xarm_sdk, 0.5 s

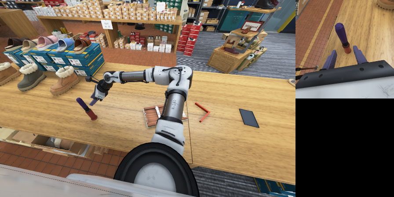R 586 427 202, -28 67 -69, 92 39 0, 52. Base. Head 9 50. Camera 246 12 695, 64 10 -77, 16 -99 0
arm.set_servo_cartesian([585.6, 427.5, 202.1, 179.6, -46.6, 113.2])
arm.set_gripper_position(403)
base.move(0.0, 0.0, 0.0)
head.move(9.0, 49.9)

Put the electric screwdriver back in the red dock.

finish()
